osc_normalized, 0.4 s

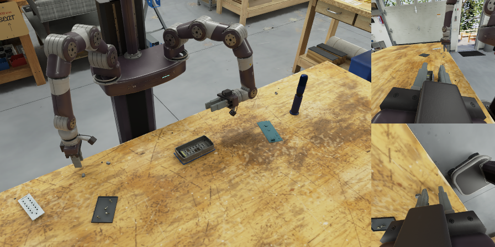R 295 -444 797, -1 1 -100, -90 44 1, 28. L 426 142 932, 1 -100 0, -97 -1 -26, 30. Base. Camera 1296 -536 1767, -65 41 -65, 53 85 0

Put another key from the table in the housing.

[0.289, -0.023, -0.060, 0.000, 0.000, 0.000, 0.41, 0.000, 0.000, 0.000, 0.000, 0.000, 0.000, 0.36, 0.000, 0.000, 0.000]
